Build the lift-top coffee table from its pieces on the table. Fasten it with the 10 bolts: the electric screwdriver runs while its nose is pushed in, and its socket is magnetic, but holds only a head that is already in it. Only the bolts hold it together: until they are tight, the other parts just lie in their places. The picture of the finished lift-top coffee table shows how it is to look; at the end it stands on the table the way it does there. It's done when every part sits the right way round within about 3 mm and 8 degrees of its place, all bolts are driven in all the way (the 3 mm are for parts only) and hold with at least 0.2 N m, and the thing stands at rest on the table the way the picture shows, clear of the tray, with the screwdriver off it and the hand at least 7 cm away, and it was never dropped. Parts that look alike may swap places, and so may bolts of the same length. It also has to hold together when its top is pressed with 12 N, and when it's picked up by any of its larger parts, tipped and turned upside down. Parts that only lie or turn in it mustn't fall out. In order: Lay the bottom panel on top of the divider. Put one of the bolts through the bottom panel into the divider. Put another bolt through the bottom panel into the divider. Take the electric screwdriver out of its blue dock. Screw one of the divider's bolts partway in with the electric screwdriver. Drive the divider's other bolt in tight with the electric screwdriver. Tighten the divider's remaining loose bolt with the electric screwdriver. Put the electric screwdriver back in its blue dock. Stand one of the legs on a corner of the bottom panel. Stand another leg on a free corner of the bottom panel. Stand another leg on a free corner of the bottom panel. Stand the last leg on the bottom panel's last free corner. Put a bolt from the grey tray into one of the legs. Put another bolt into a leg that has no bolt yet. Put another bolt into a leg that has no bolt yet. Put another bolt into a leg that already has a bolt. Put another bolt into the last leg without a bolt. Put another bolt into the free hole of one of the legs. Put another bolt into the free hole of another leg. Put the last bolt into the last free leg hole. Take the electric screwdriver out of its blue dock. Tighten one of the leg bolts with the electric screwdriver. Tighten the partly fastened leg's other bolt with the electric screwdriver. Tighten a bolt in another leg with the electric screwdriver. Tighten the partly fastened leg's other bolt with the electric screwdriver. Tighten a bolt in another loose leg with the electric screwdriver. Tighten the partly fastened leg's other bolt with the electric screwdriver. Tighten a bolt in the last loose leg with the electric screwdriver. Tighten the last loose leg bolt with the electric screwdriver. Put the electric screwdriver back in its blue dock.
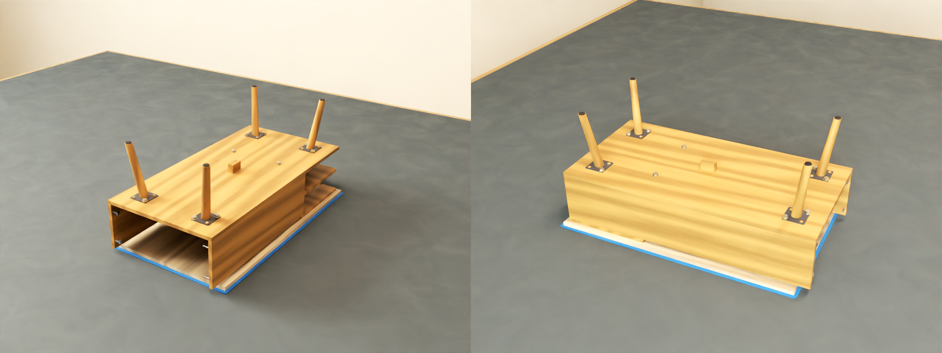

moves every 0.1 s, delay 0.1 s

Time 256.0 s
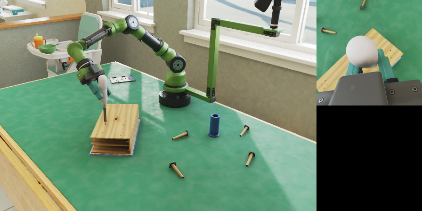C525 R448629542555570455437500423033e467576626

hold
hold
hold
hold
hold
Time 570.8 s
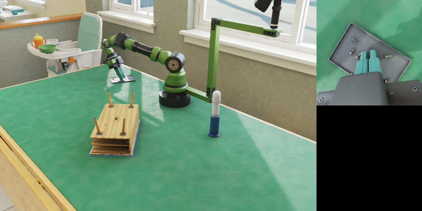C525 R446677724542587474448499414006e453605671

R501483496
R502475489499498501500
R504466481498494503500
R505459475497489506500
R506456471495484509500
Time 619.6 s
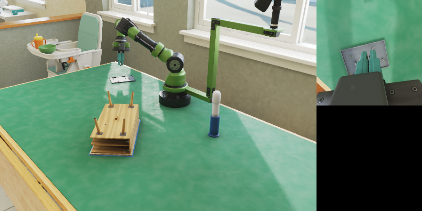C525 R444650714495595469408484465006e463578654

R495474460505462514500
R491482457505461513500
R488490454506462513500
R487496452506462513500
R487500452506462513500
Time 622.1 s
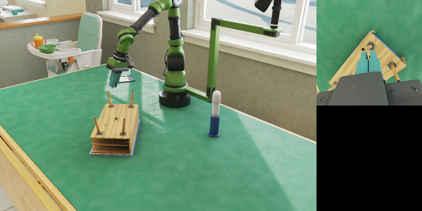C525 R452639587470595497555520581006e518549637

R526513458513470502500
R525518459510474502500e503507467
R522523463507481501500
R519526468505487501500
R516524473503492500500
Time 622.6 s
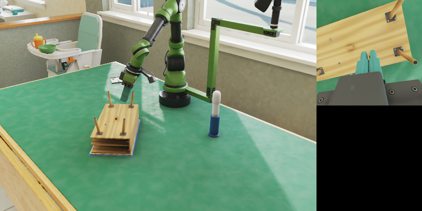C525 R465648566467594502511502599006e521553618

R512520480501496500500
R506516488
R503514495500500500500
R500510499
R499507500
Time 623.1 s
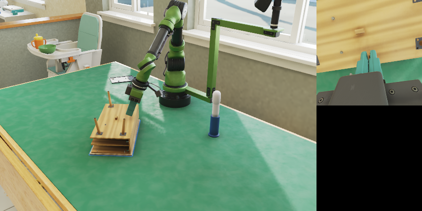C525 R469658558466594502506500600006e522557610

R500505500
R500504501500500500514
R500503501500500500505
hold
hold
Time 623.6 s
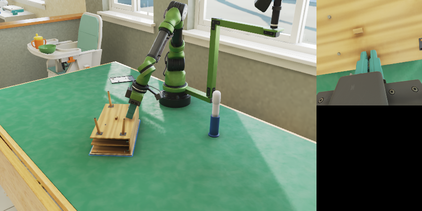C525 R469660558466594502506500600020e522558609

hold
hold
hold
R500498500500500505500
R500497500501500510500e508499501
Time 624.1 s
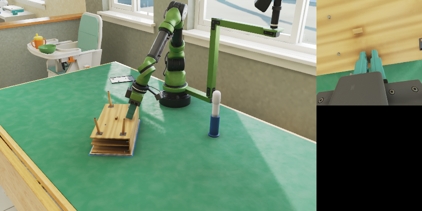C525 R469660558465594502506500600011e522558609

R501498500501500514500
R501498500501500515500e511502497
R501498500501500515500
R500498500501500516500e511504494
R501499500501500516500
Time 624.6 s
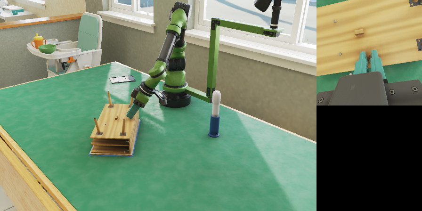C525 R470659559443582504506500600011e529559607

R501499500501500516500
R501499500501500516500
R501499500501500517500
R501499500500500517500
R501499500500500517500
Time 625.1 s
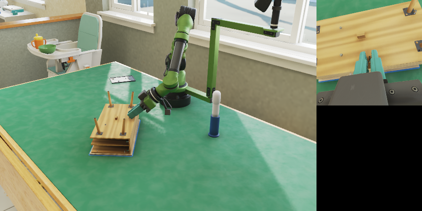C525 R470658559421560505506499600011e532563601

R501499500501500517500
R501499500501500517500
R501499499501500516500
R501499499501500515500e502516483
R501500500501500510500
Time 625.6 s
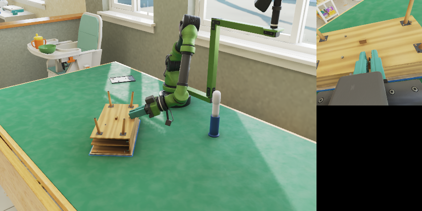C525 R471658558406534506506500600011e535571591

R500501501500500504489e495504495
hold
hold
hold
hold
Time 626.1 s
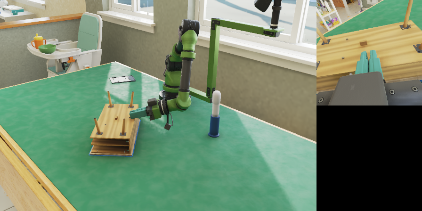C525 R471658559404528506506500600006e534573590

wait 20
R500499500
R500497499
R499494499e493495504
R497492497500500499500
R492493494498500494500e482489509
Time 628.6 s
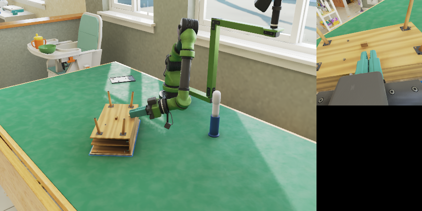C525 R470656558404528506506500600006e532571591

R485494488495501487500
R481495486493502482500
R480496486492503479500
R481498486492503477500
R481499487492504477500
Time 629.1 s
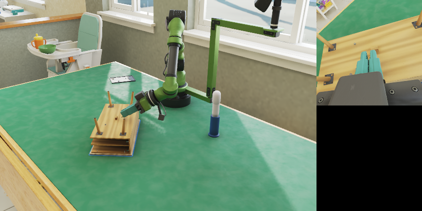C525 R461653551419558504512509599006e518563600

R481499487493504477500
R481499487493504477500
R481499486493505477500
R481499486494506477500
R482499486495506477500
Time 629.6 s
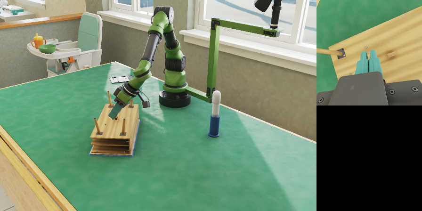C525 R451653544451587501526514595006e503563605

R482500487495505477500
R483501487495506477500
R483500486496506477500
R482500485497506477500
R481501485497506478500
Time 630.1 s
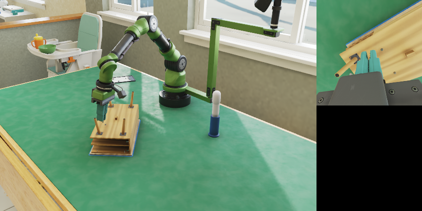C525 R441652536492600497542506591006e485574602

R483502486498505483500
R490504487499503490500
R496507490
R503509493500501499500
R505508495
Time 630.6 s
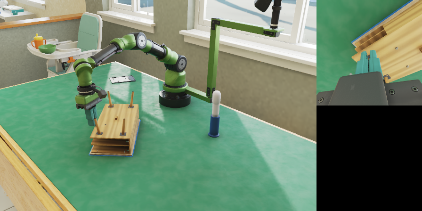C525 R437655530509599496547500588006e477588596

R505506497
R503504499
hold
hold
hold
R500500500
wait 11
R500501499
R500503499
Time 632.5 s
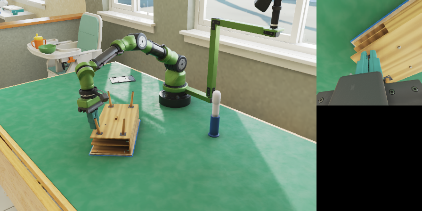C525 R438657530509599495547500588006e477588595

R500503500
R500503501
hold
R500501500
R499501500
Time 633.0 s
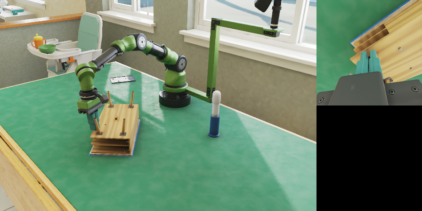C525 R438659530509599495547500588006e477588595

R499502500
hold
R500501500
R500501501
R500502501
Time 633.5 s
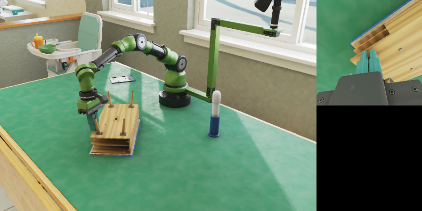C525 R438659530509599495547500588006e477588595

hold
R500502500
R500503500
R500503500
R500502500
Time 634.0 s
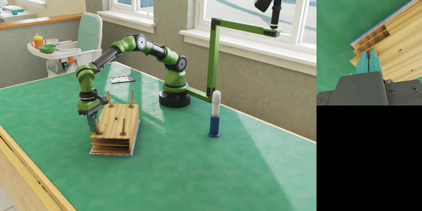C525 R438660530509599495547500588006e476589595

R500502500
R500502500
R500503501
hold
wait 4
R500502501500500500515
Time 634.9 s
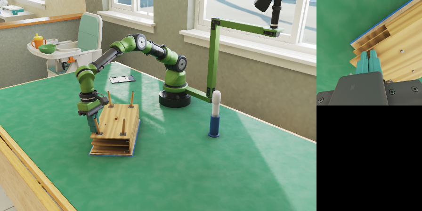C525 R438661530509599495547500588006e476589595

R500501501500500500505
R501500501
hold
R500499500
hold
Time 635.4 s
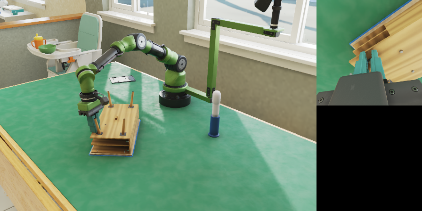C525 R438661530509599495547500588011e476588596

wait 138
R498497501
R495494502
R492490505
R491488509
R490488520e496487516
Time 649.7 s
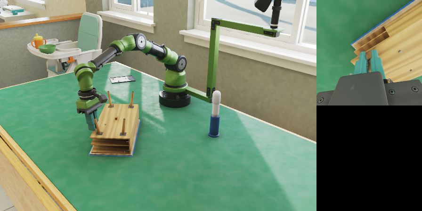C525 R436657532509599495547500588011e476587597

R491490532501500501500
R490491543502500502500
R490492548502500502500
R489494552502501502500
R490497553503502503500
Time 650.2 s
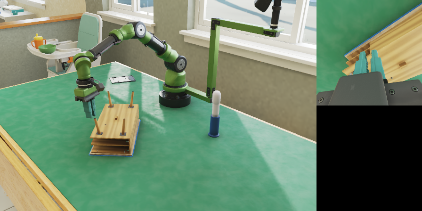C525 R430652552506600497548500588011e477573612

R491498553504502504500
R491498553504502504500
R490498552504501504500e509484525
R490498552504501504500
R491498553504502504500
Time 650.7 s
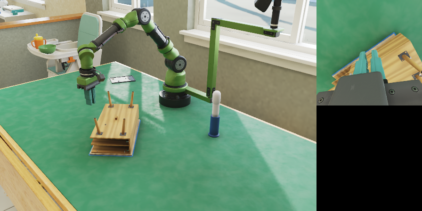C525 R425651580499600503550498586011e482563625

R492499553504502504500
R494499553503502505500
R495499553503502505500
R495500553504502504500
R496501553504501504500
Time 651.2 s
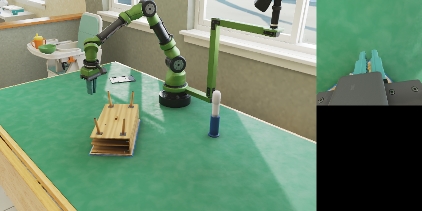C525 R421651609490599509554498584011e490557635

R496500554504501504500
R497499555503502505500
R498499554503502505500
R500499553503502504500
R501499552504502504500
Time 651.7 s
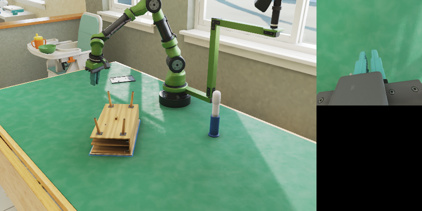C525 R420651638482597515556498583011e496554642

R502499553504502505500
R502499553503501505500
R502500553503501504500
R502499553503502504500
R503498554503502505500
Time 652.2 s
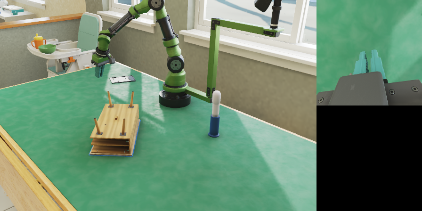C525 R421651667475595521559498581011e499552647

R505499553503502505500
R505502551503501505500
R505505551503502505500e494502508
R505507551503502505500e489504507
R506512550503501505500
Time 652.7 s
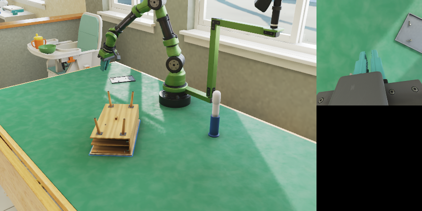C525 R423652695467591526562499579011e498553652

R507516549503501504500e484508516
R507520541502501503500
R506521533502501502500
R506522529502501502500
R505522528
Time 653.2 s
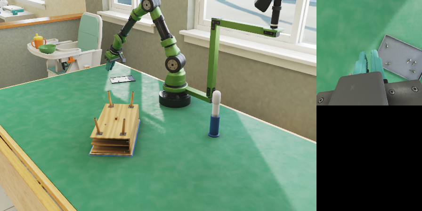C525 R427661717462587531563500577011e489558662

R505522526501500501500
R504519520
R502515512
R501511506
R500509502
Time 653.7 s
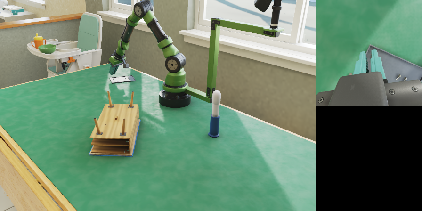C525 R429672728462587532563500577011e481565666

R500505500
hold
hold
hold
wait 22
R500502500
